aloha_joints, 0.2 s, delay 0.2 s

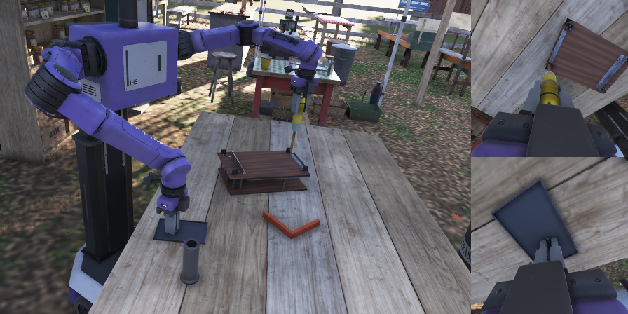R joints 96 46 48 102 -77 -61 60, 460 -235 15, 0 0 -100, 21 -98 0, 9. L joints 114 58 64 84 -44 -103 26, 558 373 263, 1 -2 -100, -48 -88 1, 34. Torso joints 770. Base. Camera 1014 -883 685, -44 78 -45, 84 53 10
[1.997, 1.012, 1.110, 1.461, -0.767, -1.797, 0.451, 0.36, 1.678, 0.795, 0.837, 1.781, -1.350, -1.069, 1.052, 0.10, 0.770, 0.000, 0.000, 0.000]

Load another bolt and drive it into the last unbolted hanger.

[1.985, 1.005, 1.103, 1.459, -0.782, -1.781, 0.447, 0.00, 1.677, 0.791, 0.838, 1.778, -1.347, -1.070, 1.052, 0.10, 0.770, 0.000, 0.000, 0.000]
